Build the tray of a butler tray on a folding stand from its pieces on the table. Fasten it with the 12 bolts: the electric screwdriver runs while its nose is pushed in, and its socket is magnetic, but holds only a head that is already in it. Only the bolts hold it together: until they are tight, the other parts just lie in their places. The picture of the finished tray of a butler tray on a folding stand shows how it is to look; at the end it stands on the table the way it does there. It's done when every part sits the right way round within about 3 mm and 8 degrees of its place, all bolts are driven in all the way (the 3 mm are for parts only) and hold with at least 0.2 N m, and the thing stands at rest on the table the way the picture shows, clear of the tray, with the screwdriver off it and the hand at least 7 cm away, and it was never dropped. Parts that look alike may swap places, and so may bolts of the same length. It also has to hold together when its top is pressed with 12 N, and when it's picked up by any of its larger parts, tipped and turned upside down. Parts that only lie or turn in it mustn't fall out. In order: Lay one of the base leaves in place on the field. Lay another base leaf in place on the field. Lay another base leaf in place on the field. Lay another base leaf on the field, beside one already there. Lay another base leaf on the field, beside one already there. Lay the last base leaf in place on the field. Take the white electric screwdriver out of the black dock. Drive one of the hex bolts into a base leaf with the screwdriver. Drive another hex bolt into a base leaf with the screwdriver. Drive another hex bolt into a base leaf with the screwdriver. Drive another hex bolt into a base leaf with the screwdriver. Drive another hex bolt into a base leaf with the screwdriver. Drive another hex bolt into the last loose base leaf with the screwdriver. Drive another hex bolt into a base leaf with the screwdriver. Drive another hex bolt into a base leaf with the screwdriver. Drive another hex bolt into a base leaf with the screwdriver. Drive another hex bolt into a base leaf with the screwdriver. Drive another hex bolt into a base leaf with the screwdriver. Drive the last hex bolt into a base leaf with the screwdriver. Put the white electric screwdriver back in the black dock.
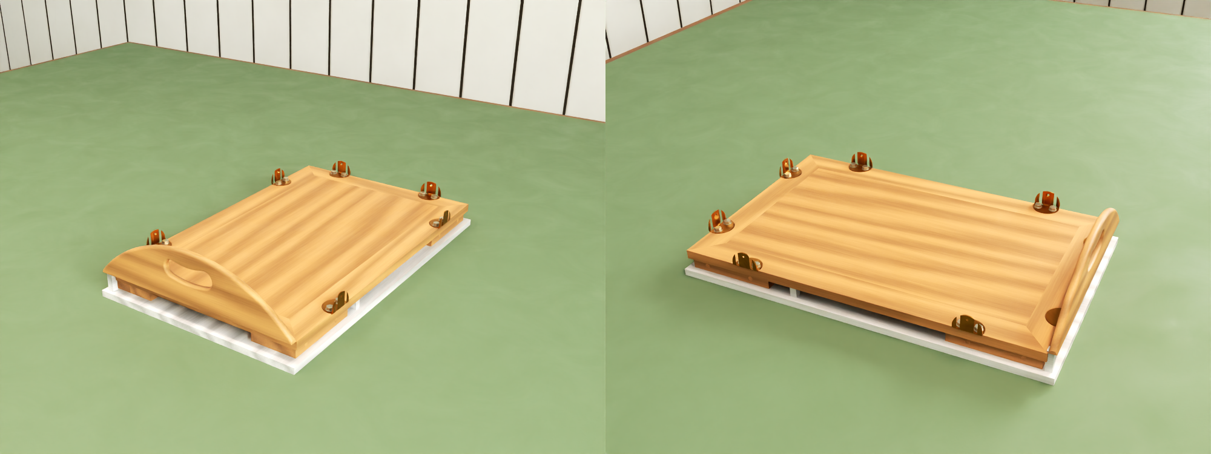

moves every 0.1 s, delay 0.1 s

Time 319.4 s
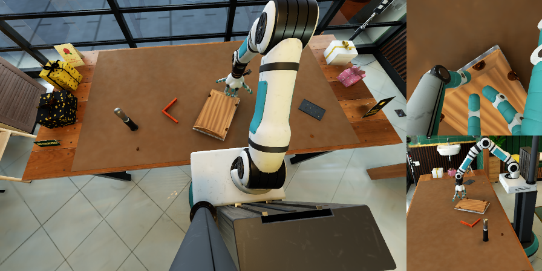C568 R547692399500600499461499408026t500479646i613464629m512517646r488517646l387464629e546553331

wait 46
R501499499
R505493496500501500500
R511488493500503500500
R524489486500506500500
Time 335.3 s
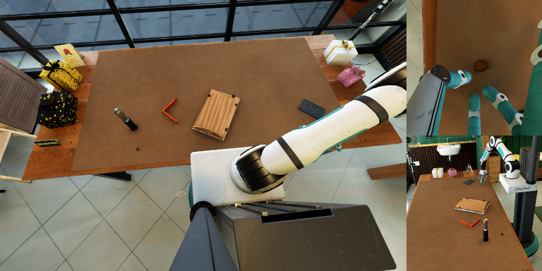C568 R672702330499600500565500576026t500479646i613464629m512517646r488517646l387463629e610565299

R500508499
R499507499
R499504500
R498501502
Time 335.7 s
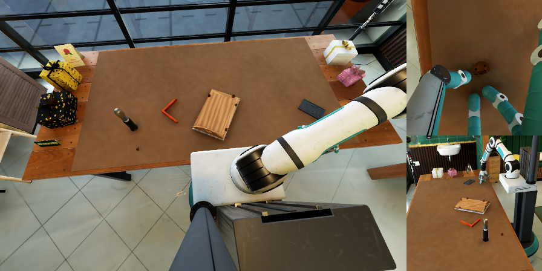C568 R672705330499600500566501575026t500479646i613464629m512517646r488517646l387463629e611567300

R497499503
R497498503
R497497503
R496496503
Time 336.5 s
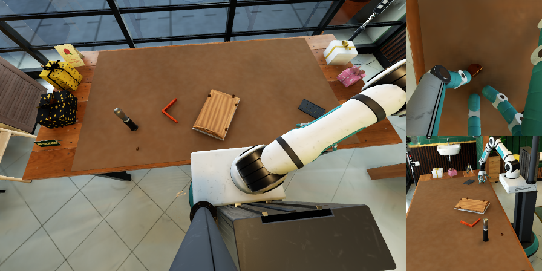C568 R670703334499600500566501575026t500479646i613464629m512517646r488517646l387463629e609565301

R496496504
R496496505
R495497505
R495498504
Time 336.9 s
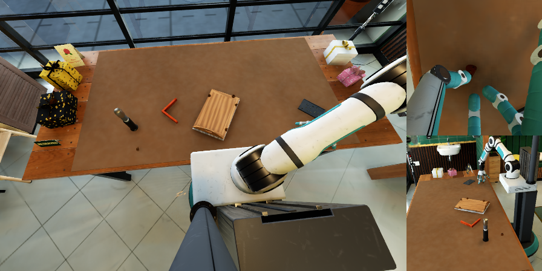C568 R668702336499600500566500575026t500479646i613464629m512517646r488517646l387463629e608564302

R495498504
R494498504
R494499505
R495498505
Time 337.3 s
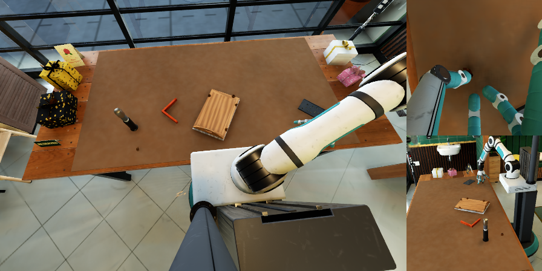C568 R666702338500600500566500575026t500479646i613464629m512517646r488517646l387463629e607564303

R495495504
R496490501
R498487500500498500500
R500491500500492500500
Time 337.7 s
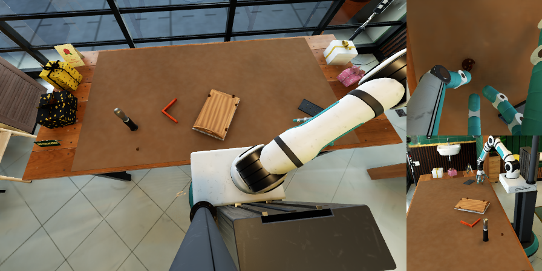C568 R665699339500600500565500576026t500479646i613464629m512517646r488517646l387463629e605561303

R500498502500485500500
R500499503500482500500
R500498503500482500500
R499499503500482500500
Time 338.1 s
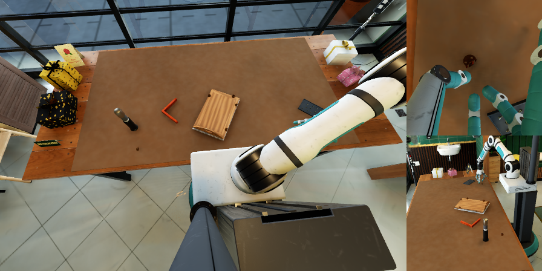C568 R665698341499600500542501591026t500479646i613464629m512517646r488517646l387463629e605562304

R499500502500482500500
R499499502500482500500
R498499502500482500500
R497499503500482500500
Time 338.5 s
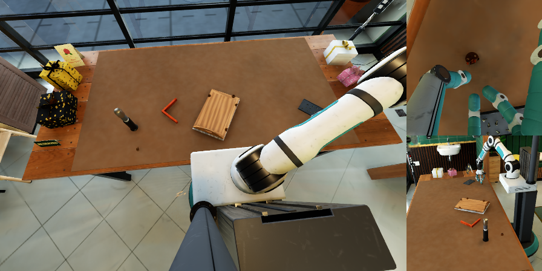C568 R665698342499600499518501598026t500479646i613464629m512517646r488517646l387463629e605562305

R497499503501482500500
R497499502501482500500
R497499501500482499500
R497498501500482499500
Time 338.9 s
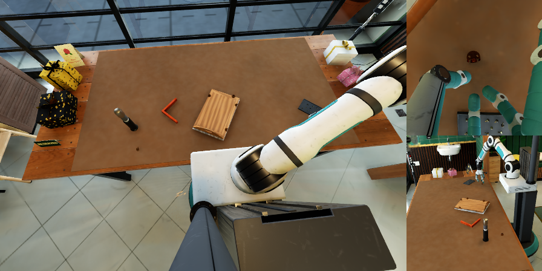C568 R664698343500600500491500600026t500479646i613464629m512517646r488517646l387463629e605562305

R497498502500482500500
R497498501500482500500
R497499501500482500500
R497499500500482500500
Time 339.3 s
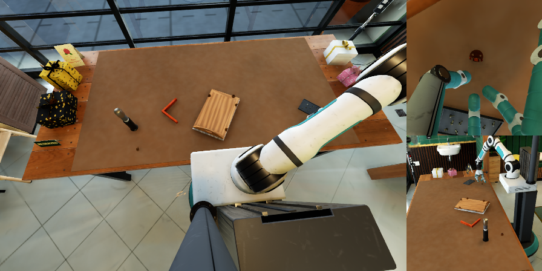C568 R663698344500600500463500593026t500479646i613464629m512517646r488517646l387463629e604561305

R497499500500482500500
R496499500500483500500
R496499500500484500500
R497499500500490500500
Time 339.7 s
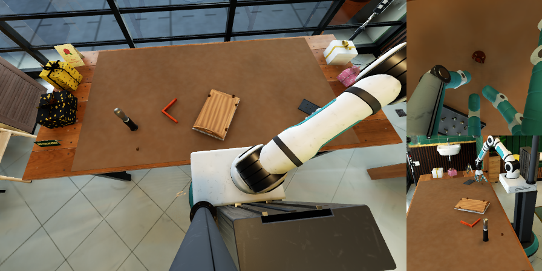C568 R662698344500600500440500580026t500479646i613464629m512517646r488517646l387463629e603561306

hold
hold
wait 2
R499499500500496500500
R497499500500489500500
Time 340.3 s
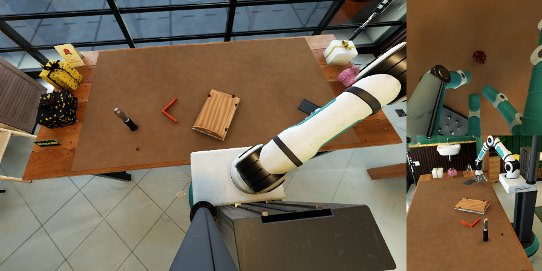C568 R661698344499600499438500578026t500479646i613464629m512517646r488517646l387463629e603561306

R496499499500484500500
R495498499501482500500
R495499498501482500500
R495499498500482500500
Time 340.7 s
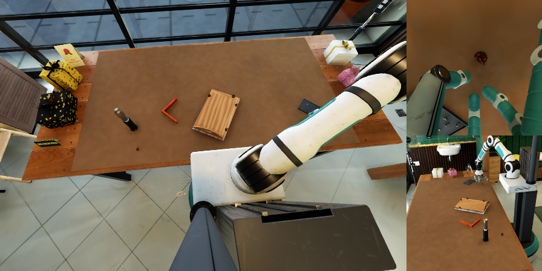C568 R660698344499600500421499561026t500479646i613464629m512517646r488517646l387463629e603560306

R496499498500482500500
R496498499500482500500
R496498498500482499500
R495499498500482499500
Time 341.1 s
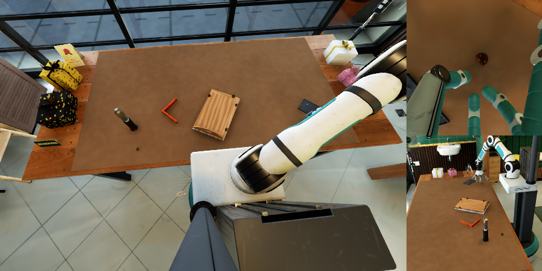C568 R659698344499600500407500537026t500479646i613464629m512517646r488517646l387463629e602559306

R495499497500482500500
R496499497500482500500
R497499497500482500500
R496499496500482500500
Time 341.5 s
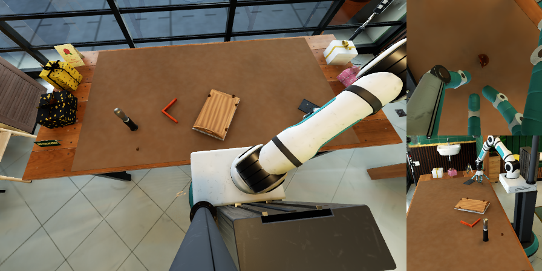C568 R657698343500600500400500510026t500479646i613464629m512517646r488517646l387463629e601558305

R496499496500482500500
R497499496500482500500
R498499497500486500500
R498499498
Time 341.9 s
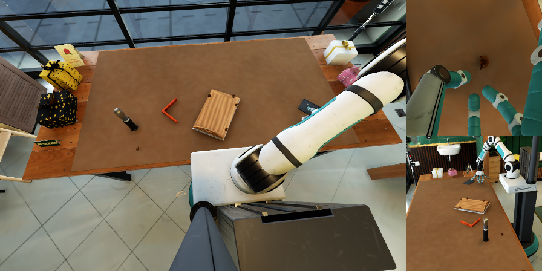C568 R656698341500600500402500483026t500479646i613464629m512517646r488517646l387463629e601558305

hold
hold
hold
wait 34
R499499499500502500500
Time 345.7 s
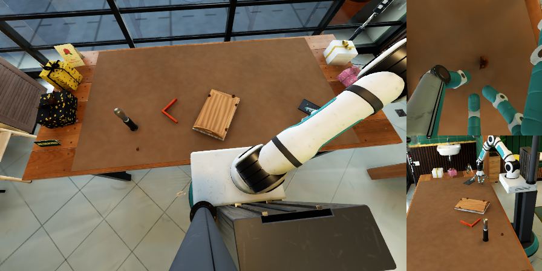C568 R656698341500600500402500480026t500479646i613464629m512517646r488517646l387463629e601558305

R500499499500509500500
R500500499500516500500
R500500499500518500500
R500499499500518500500
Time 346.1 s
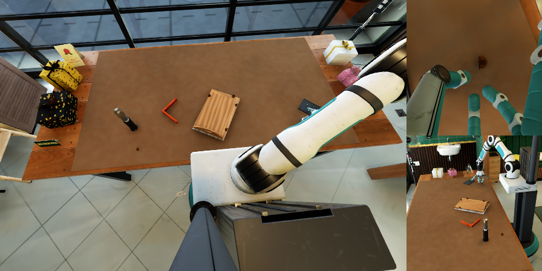C568 R656698341499600499400499496026t500479646i613464629m512517646r488517646l387463629e601558305

R500498499500518500500
R499499499500518500500
R499499499501518499500
R500500499500518499500
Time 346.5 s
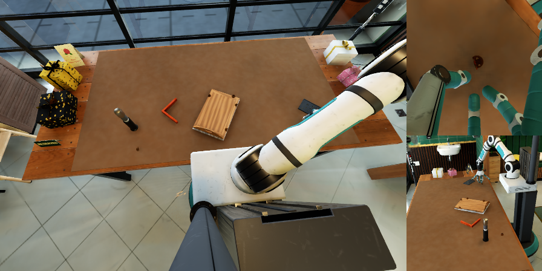C568 R656698341499600500403499524026t500479646i613464629m512517646r488517646l387463629e601558304

R500500499500518500500
R500500499500518500500
R500499498500518500500
R500499498500518500500
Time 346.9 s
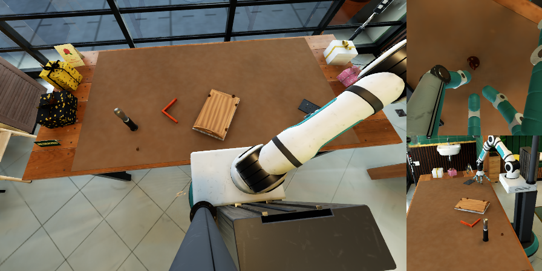C568 R656698341500600500413500550026t500479646i613464629m512517646r488517646l387463629e602558304

R500500499500518500500
R500500499500518500500
R500499499500518500500
R500499498500518500500
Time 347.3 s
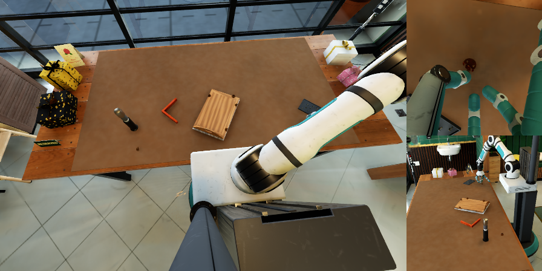C568 R657699340499600499430500572026t500479646i613464629m512517646r488517646l387463629e602558304

R499499499500518500500
R499499499500518500500
R500500499500518499500
R500500498500518499500
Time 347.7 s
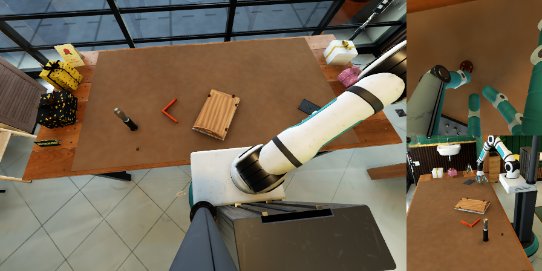C568 R657699340499600499453500588026t500479646i613464629m512517646r488517646l387463629e602558304

R499500498501518500500
R500499498501518500500
R500499498500518500500
R500499499500518500500
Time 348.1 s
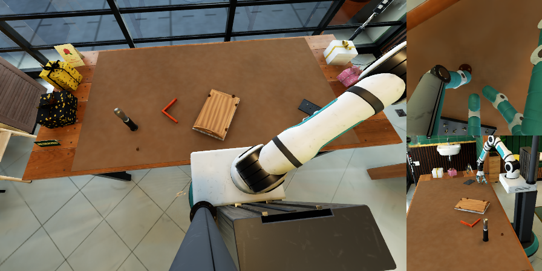C568 R657699340500600500479500598026t500479646i613464629m512517646r488517646l387463629e602558304

R500499499500518500500
R500499499500518500500
R500499499500518500500
R499499498500518500500
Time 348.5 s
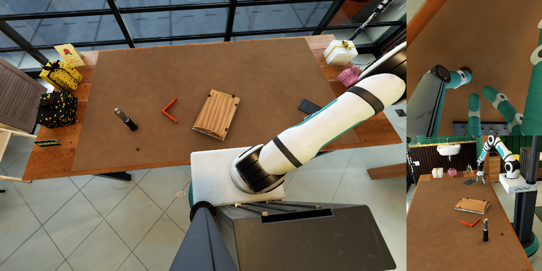C568 R657699339500600500507500600026t500479646i613464629m512517646r488517646l387463629e602559304

R499500498500518500500
R500500499500518500500
R500499499500518500500
R499499499500518500500
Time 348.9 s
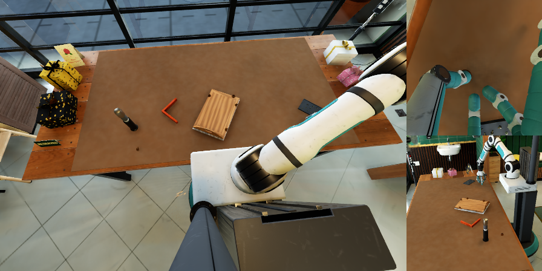C568 R658700339499600500537500593026t500479646i613464629m512517646r488517646l387463629e603559304

R499500499500518500500
R499500499500518500500
R500500499500518500500
R500499498500518500500
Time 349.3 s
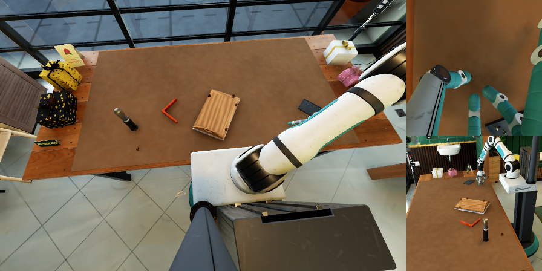C568 R658700339499600500559501581026t500479646i613464629m512517646r488517646l387463629e603559304

R500499498500518500500
R500499499500518499500
R499499499500518499500
R499499499500518500500
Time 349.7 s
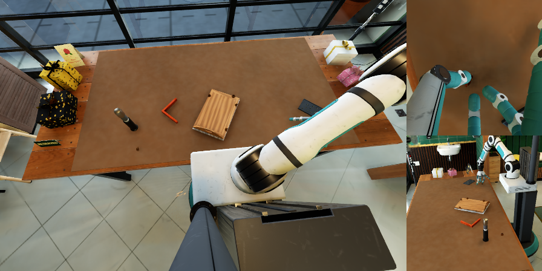C568 R658700338500600499581500559026t500479646i613464629m512517646r488517646l387463629e603559304

R500499499500518500500
R500499499500518500500
R500499499501518500500
R500499499501518500500
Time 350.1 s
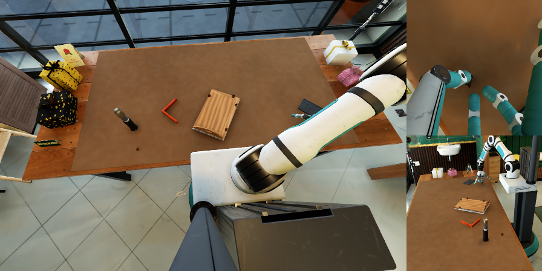C568 R658700338500600499593501538026t500479646i613464629m512517646r488517646l387463629e603559304

R499499499500518500500
R499500499500518500500
R499500499500518500500
R500499499500518500500
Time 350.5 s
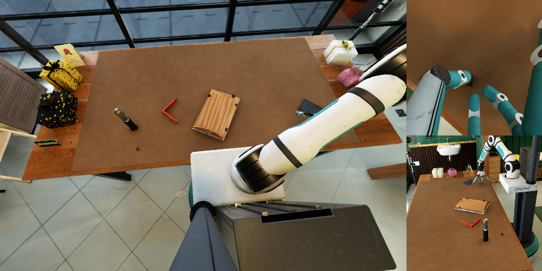C568 R658700338499600500599501510026t500479646i613464629m512517646r488517646l387463629e603559303

R500499499500518500500
R500500498500518500500
R500500498500518500500
R500499499500518500500
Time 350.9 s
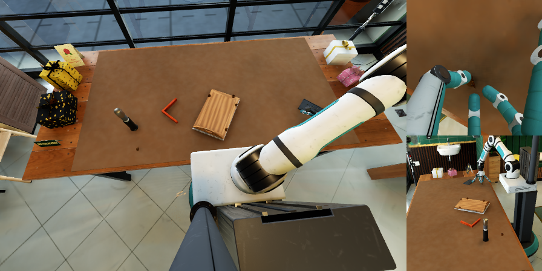C568 R659700338499600500598501483026t500479646i613464629m512517646r488517646l387463629e604559303

R499499499500518500500
R499499499500518499500
R499500499500518499500
R499500499500518500500
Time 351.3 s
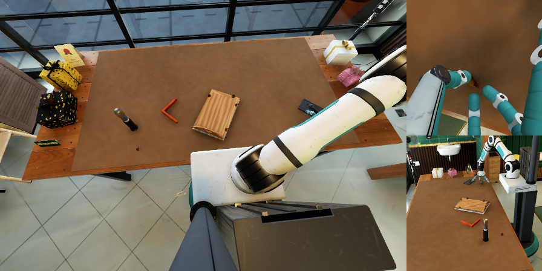C568 R659700338500600500590500456026t500479646i613464629m512517646r488517646l387463629e603559303

R500500499500518500500
R500499499500518500500
R499499499500518500500
R499500499500518500500
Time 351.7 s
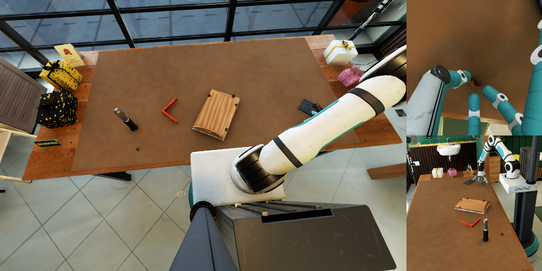C568 R659701338500600500572500430026t500479646i613464629m512517646r488517646l387463629e604560303

R500500499500518500500
R500500498500518500500
R499500498500518500500
R499500498500518500500
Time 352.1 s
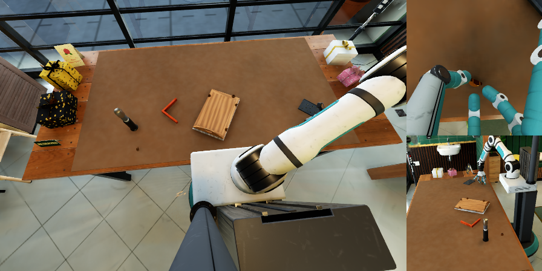C568 R659701337499600500553500415026t500479646i613464629m512517646r488517646l387463629e604560303

R500499498500518499500
R500499498500518499500
R499499499500518500500
R499499499500518500500
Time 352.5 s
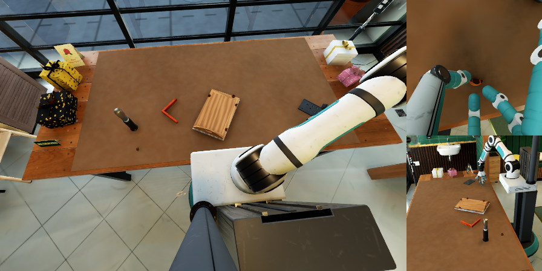C568 R659701337500600499527500404026t500479646i613464629m512517646r488517646l387463629e604560303

R500499499500518500500
R500499499500518500500
R500500499500518500500
R500500499500518500500
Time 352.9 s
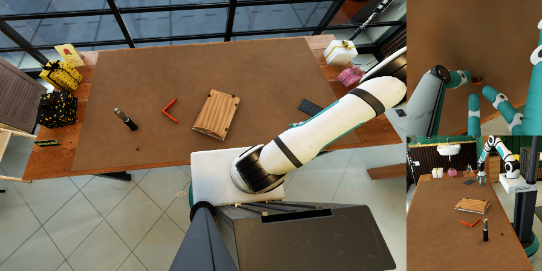C568 R660702337499600499500499400026t500479646i613464629m512517646r488517646l387463629e604560303

R499500499500518500500
R499500499500518499500
R500500499500518499500
R500500499500517500500
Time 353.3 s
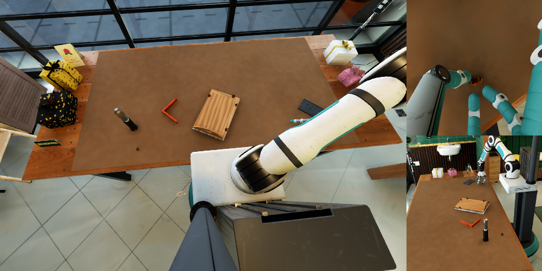C568 R660702336500600499472499404026t500479646i613464629m512517646r488517646l387463629e605561303

R500502498500514500500
R500504498500510500500
R499504499501505500500
R499503499
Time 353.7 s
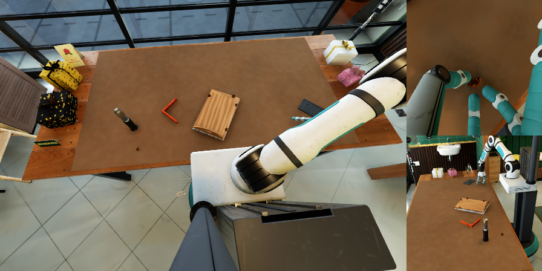C568 R660704336499600500455499411026t500479646i613464629m512517646r488517646l387463629e606562303

R499501499
hold
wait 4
R499500500
R499501500
